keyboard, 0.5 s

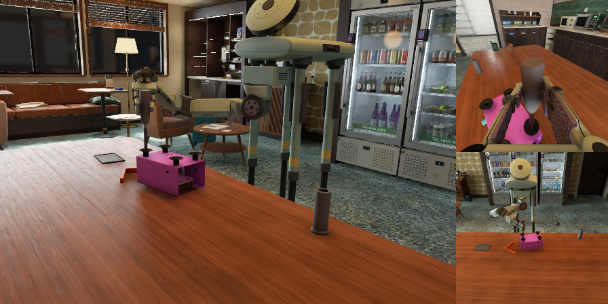R -273 146 1196, 20 34 -92, -97 -2 -22, 31. Base. Camera 419, 1 24 97, 100 -2 0

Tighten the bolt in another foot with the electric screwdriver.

> a1 x31
